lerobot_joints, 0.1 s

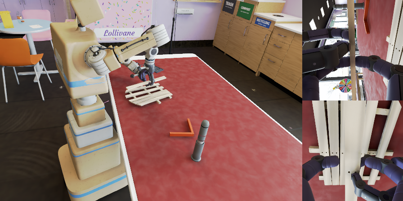R joints 119 17 -117 107 -59 19 86, 376 -137 114, -1 9 -100, -8 99 9, 38, tips 0 -28 130, 0 27 131. L joints 47 12 -66 76 -24 20 39, 408 -138 114, 6 -100 -5, 0 5 -100, 2, tips 0 10 130, 0 -8 130. Torso joints 417. Base. Camera -236 -1138 758, 45 70 -56, 86 -51 6
{"right_j1.pos": 119.3, "right_j2.pos": 17.1, "right_j3.pos": -116.8, "right_j4.pos": 107.3, "right_j5.pos": -59.5, "right_j6.pos": 19.1, "right_j7.pos": 85.5, "right_grip.pos": 30, "right_thumb_x.pos": 0.0, "right_thumb_y.pos": -28.1, "right_thumb_z.pos": 130.5, "right_index_x.pos": 0.0, "right_index_y.pos": 26.6, "right_index_z.pos": 130.6, "left_j1.pos": 47.5, "left_j2.pos": 11.6, "left_j3.pos": -66.4, "left_j4.pos": 76.2, "left_j5.pos": -24.1, "left_j6.pos": 20.0, "left_j7.pos": 39.2, "left_grip.pos": 1, "left_thumb_x.pos": 0.0, "left_thumb_y.pos": 9.8, "left_thumb_z.pos": 129.7, "left_index_x.pos": 0.0, "left_index_y.pos": -8.4, "left_index_z.pos": 130.2, "t1.pos": 417.5, "forward.pos": 0.0, "left.pos": 0.0, "turn_left.pos": 0.0}

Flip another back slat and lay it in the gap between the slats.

{"right_j1.pos": 119.3, "right_j2.pos": 17.1, "right_j3.pos": -116.8, "right_j4.pos": 107.3, "right_j5.pos": -59.5, "right_j6.pos": 19.1, "right_j7.pos": 85.5, "right_grip.pos": 26, "right_thumb_x.pos": 0.0, "right_thumb_y.pos": -23.1, "right_thumb_z.pos": 130.5, "right_index_x.pos": 0.0, "right_index_y.pos": 21.6, "right_index_z.pos": 130.6, "left_j1.pos": 47.5, "left_j2.pos": 11.6, "left_j3.pos": -66.4, "left_j4.pos": 76.2, "left_j5.pos": -24.1, "left_j6.pos": 20.0, "left_j7.pos": 39.2, "left_grip.pos": 0, "left_thumb_x.pos": 0.0, "left_thumb_y.pos": 1.6, "left_thumb_z.pos": 124.7, "left_index_x.pos": 0.0, "left_index_y.pos": 7.3, "left_index_z.pos": 119.3, "t1.pos": 417.5, "forward.pos": 0.1, "left.pos": 0.2, "turn_left.pos": 0.0}
